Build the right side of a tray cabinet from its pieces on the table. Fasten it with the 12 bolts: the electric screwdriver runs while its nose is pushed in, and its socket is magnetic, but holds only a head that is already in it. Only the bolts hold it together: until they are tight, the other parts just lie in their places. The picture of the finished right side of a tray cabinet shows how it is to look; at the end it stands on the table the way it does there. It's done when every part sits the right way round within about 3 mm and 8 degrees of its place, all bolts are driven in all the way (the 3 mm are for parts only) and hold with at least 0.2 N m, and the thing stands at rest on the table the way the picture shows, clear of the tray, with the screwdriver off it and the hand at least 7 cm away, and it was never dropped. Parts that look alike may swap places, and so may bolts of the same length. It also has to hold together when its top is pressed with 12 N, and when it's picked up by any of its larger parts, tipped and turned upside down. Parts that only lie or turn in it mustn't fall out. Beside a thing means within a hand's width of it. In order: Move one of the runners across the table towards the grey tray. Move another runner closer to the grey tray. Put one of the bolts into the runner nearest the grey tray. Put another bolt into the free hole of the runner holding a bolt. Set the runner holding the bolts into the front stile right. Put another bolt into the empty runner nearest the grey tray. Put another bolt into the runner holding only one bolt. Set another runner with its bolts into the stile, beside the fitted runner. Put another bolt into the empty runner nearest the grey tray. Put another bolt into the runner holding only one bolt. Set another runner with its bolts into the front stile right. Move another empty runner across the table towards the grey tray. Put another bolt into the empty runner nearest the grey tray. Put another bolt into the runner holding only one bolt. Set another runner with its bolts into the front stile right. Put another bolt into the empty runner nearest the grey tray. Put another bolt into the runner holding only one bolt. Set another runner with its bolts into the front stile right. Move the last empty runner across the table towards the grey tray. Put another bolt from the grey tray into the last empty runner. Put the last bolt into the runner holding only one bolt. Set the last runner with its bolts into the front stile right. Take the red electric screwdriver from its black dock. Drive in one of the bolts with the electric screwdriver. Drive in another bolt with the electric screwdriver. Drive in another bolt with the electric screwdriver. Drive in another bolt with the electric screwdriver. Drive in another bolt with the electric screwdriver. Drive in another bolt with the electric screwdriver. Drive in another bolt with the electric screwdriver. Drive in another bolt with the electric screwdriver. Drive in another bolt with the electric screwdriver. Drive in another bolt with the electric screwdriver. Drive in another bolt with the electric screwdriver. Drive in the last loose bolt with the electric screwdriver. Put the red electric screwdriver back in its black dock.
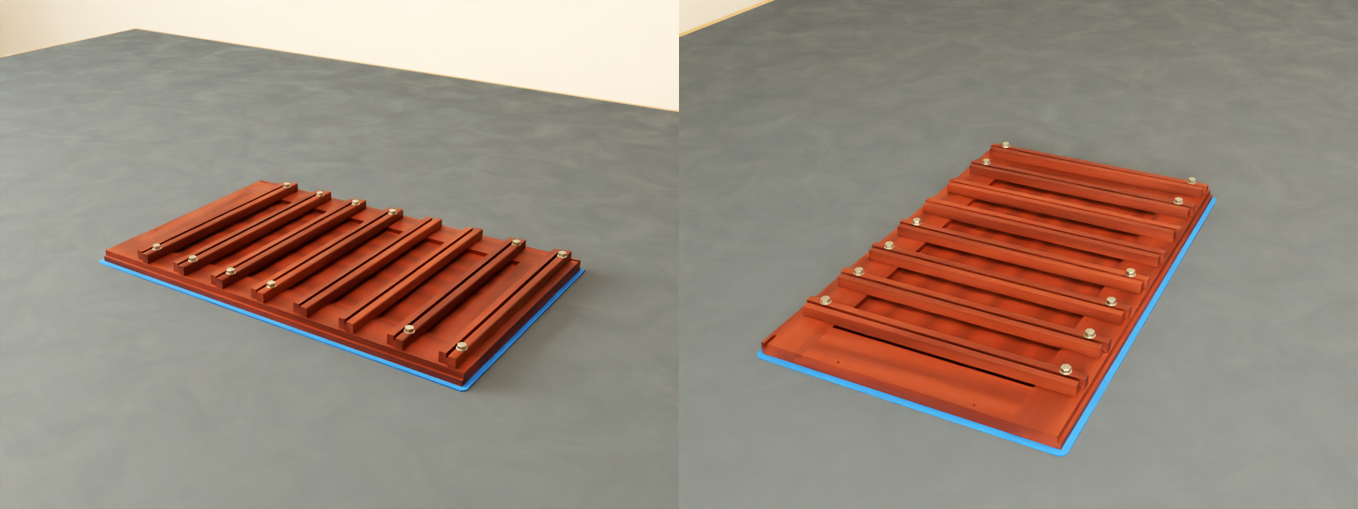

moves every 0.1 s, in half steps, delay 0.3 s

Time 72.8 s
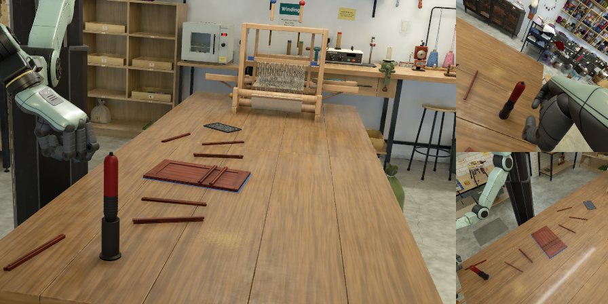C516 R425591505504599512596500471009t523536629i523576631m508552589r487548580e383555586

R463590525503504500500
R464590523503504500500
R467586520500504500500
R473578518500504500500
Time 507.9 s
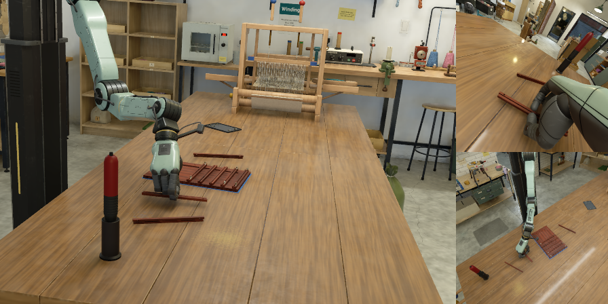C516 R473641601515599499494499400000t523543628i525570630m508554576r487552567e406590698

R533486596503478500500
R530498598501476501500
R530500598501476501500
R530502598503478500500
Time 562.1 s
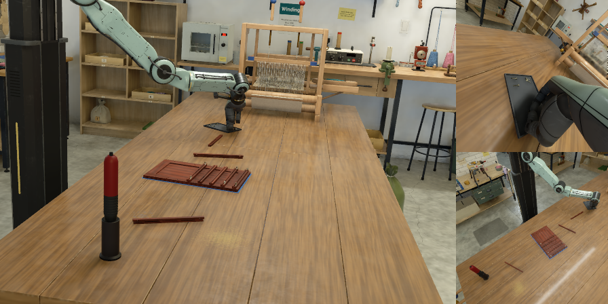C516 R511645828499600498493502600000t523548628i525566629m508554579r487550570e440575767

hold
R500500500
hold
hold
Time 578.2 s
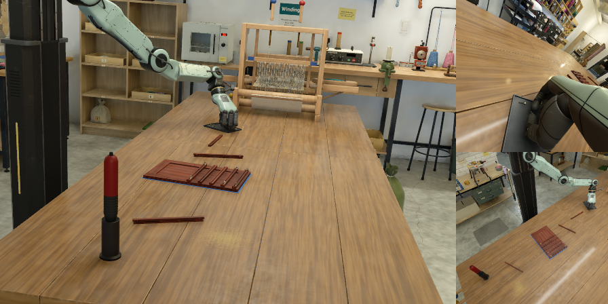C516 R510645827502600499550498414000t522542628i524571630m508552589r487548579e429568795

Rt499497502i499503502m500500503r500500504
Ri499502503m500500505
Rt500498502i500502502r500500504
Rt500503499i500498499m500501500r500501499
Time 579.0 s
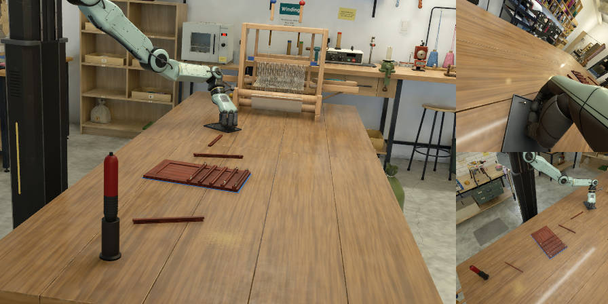C516 R510645827502600499550498414000t522545628i525567630m508552589r487548579e429568795

Ri500497499m500500496r500500497
Rm500500496r500500497
Rt500503499i500496499m500500496r500501497
R500498500t500502499i500498499r500501497
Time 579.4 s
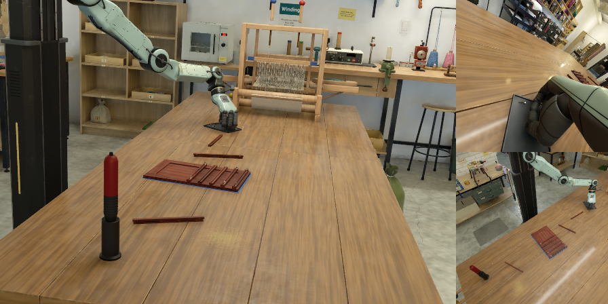C516 R510645827502600499550498414000t523548627i525565629m508552583r487549575e429568795

R500496500t500501500m500501499r500501498
R500496500t500502499m500501501r500501500
R499494499t500503499i500497499
R499494499i500498499
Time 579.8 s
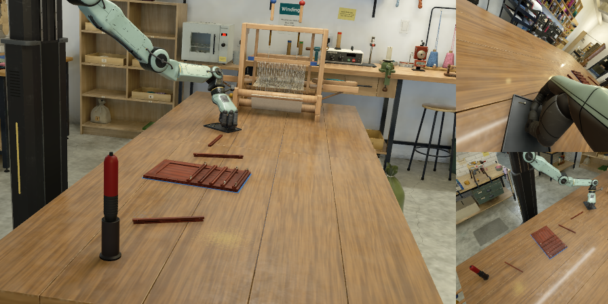C516 R510645827502600499550498414000t522549627i525564630m508552578r487549571e429568795

R500496500
Ri501497498
Rt501504499i501496498m500500499r500500499
Rt501504498r500501498
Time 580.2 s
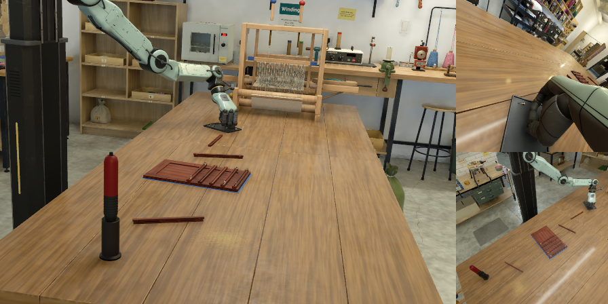C516 R510644827502600499550498414000t522549628i525564630m508553579r487550571e429569795

Ri501495497m500500498
Rt501504498r499501498
Rm500501498
hold
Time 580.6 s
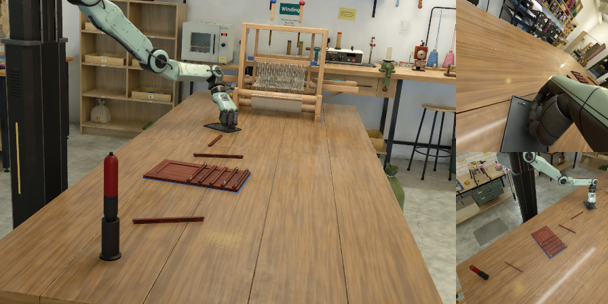C516 R510644827502600499550498414000t522549628i525564630m508553578r487551570e429569795

R499494499501500501500
R500486497501498504500
R500482492501490513500
R500482489502478526500
R500484483503470535500
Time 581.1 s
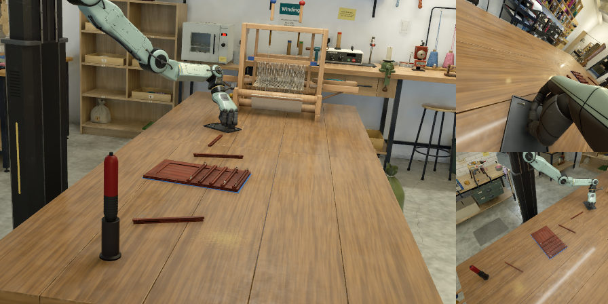C516 R510643827502600499550499414000t523549628i525564630m508554576r486552568e428569795

R502484479505466540500
R499482479508462540500
R499480479510460540500
R499480479513458537500
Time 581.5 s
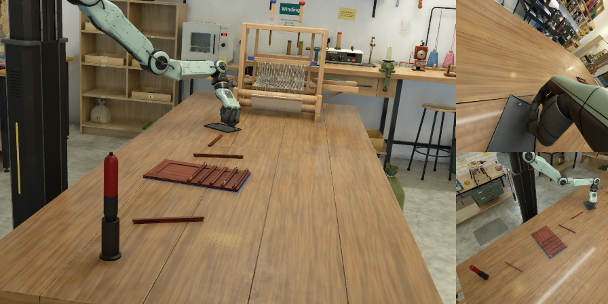C516 R509640824485599500562509422000t523549628i525564630m508554576r486552568e431570791

R500480480516456534500
R498484480518456533500
R499486479519454529500
R500490480522454526500
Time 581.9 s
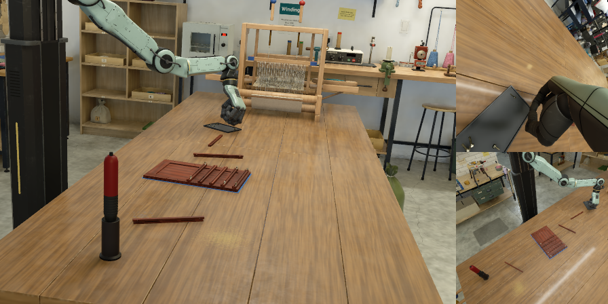C516 R508635819454589497577538449000t523549628i525564630m508554576r486552568e438567785

R500490480523454525500
R500492480525454520500
R499496479526454516500
R498498480528452515500
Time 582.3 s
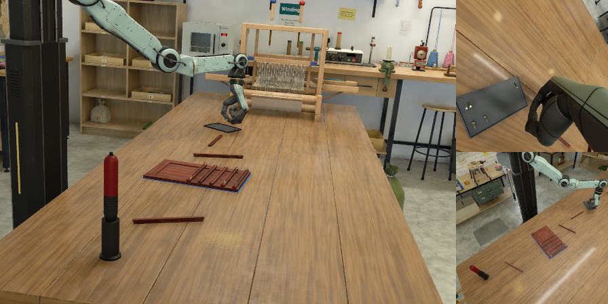C516 R507632815439579491579558479000t523549628i525564630m508554576r486552568e442565781

R499500479531452512500
R499502479531454509500
R498504477532454505500
R499506479534454501500
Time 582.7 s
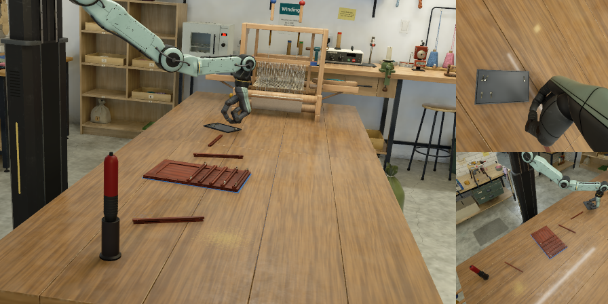C516 R507631811434573482570569520000t523549628i525564630m508554576r486552568e446564775

R502510476533454497500
R502512476533454494500
R501514477534456492500
R501518477534458490500
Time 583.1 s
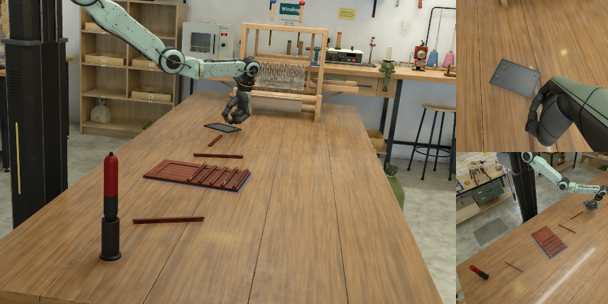C516 R507632806440576476550559563000t523549628i525564630m508554576r486552568e448566767

R501520477536458485500
R502522476536458482500
R502524476536460480500
R502524479532464478500
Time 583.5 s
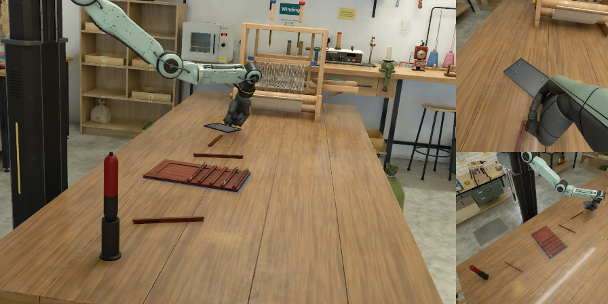C516 R507635802452585478530540587000t523549628i525564630m508554576r486552568e447569762

R500524480529468478500
R500522486523478484500
R500526492510490493500
R502520496503496497500t500502499i500497498
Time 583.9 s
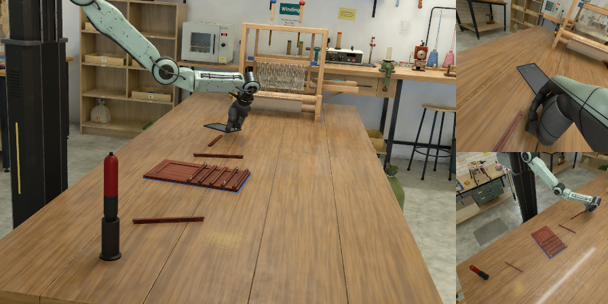C516 R509641797473596492502509600000t523549628i525564630m508554576r486552568e444575754

R501510499t499500500i500499500
Rt500499500i500501500
hold
Rt500498500i500502500
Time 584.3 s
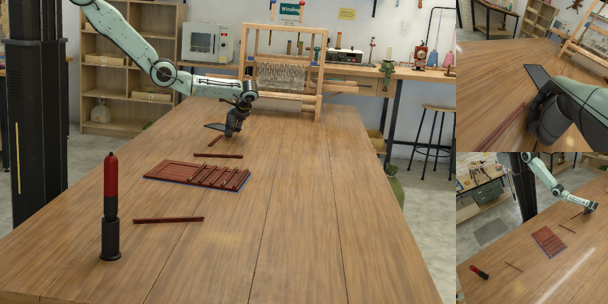C516 R509645795479598498494501600000t523549628i525564630m508554576r486552568e444575752

Rt500495500i499505500m500499505r500498504
Rm500498509r501497507
Rt500496501m500498509r501497508
Ri500501501m500499508r500499507
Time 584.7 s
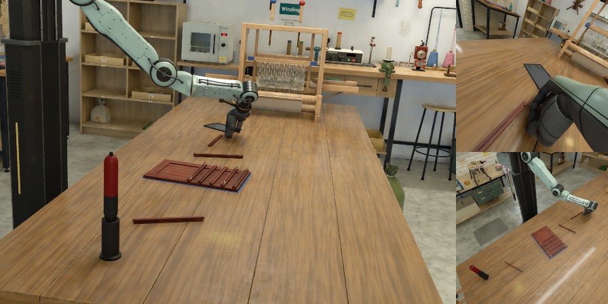C516 R509646795480598498495501600000t522547628i525566630m508554576r486551568e444575752

Rm500499504r500500505
Rm500500503
Rm500501502
R500498500
